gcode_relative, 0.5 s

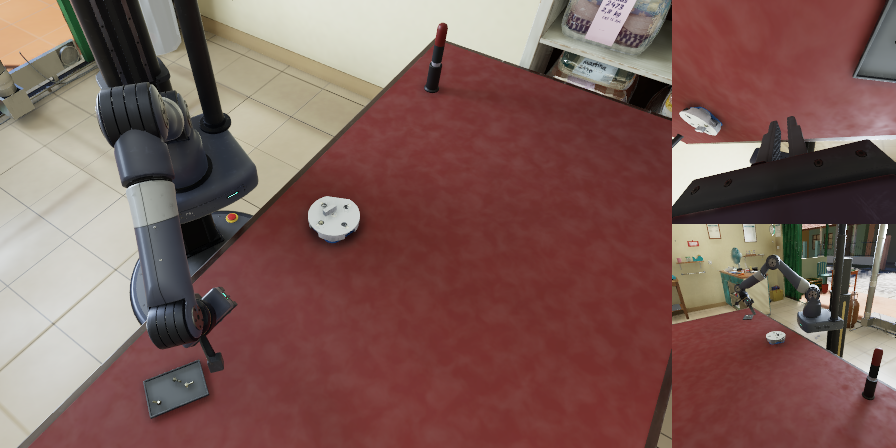R 515 -89 80, -39 36 -85, 7 -91 -42, 13. Base. Camera 1037 -154 966, -52 34 -78, 54 84 0

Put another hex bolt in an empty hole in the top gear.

G91 G1 X32.9 Y-91.6 Z-7.7 A-9.4 B-16.2 C21.6 S12.7
